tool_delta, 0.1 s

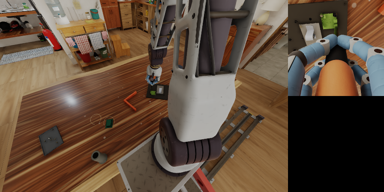R 62 460 528, -1 97 23, -98 -5 19, 0, tips 20 -4 146, 18 9 146, -18 7 146, -18 -6 146. Base. Head -34 50. Camera 1372, 0 77 64, 100 0 0

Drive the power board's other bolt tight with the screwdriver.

R500500500t498512494i500484492m500483491r500516492 B500500500
